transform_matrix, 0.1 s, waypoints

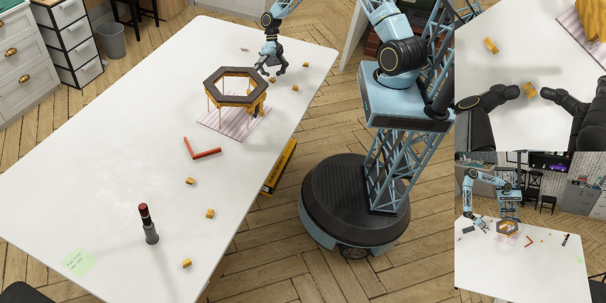R 546 -297 39, -13 53 -84, 93 35 8, 36, tips 0 -31 158, 30 125 157, 0 28 160, -30 123 159. Base. Camera 581 1306 1154, 9 -67 -73, -99 -13 0
matrix: -0.332 0.934 -0.132 0.546 0.771 0.349 0.533 -0.297 0.544 0.075 -0.836 0.039; gripper: 0.036; thumb: 0.000 -0.031 0.158; index: 0.030 0.125 0.157; middle: 0.000 0.028 0.160; ring: -0.030 0.123 0.159
base: 0.000 0.000 0.000

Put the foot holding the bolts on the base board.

matrix: -0.603 0.785 -0.142 0.546 0.736 0.617 0.278 -0.296 0.306 0.063 -0.950 0.037; thumb: 0.000 -0.031 0.159; middle: 0.000 0.029 0.160; ring: -0.030 0.124 0.157
